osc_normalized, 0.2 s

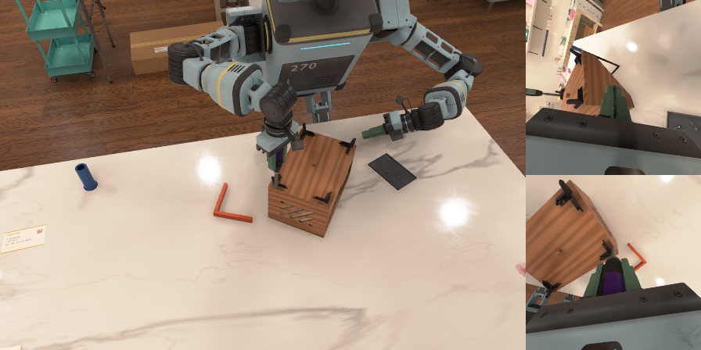R 550 -252 279, 1 0 -100, 56 -83 1, 29. L 379 102 150, -25 -85 -46, -13 50 -86, 3. Base. Camera 1256 -431 1082, -63 13 -76, 20 98 -1

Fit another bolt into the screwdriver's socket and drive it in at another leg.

[0.000, 0.000, 0.000, 0.000, 0.000, 0.000, 0.99, -0.023, -0.056, 0.064, -0.013, 0.471, 0.197, 0.90, 0.000, 0.000, 0.000]
